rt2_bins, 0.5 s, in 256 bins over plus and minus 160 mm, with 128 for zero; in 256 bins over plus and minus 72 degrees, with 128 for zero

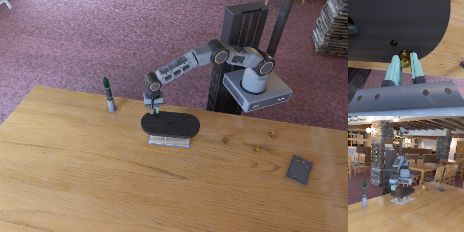R 63 -615 132, -1 -1 -100, -20 -98 1, 20. Base. Camera 969 -854 1088, -63 25 -73, 35 94 1

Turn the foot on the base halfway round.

0 128 128 125 128 128 128 211 128 128 128
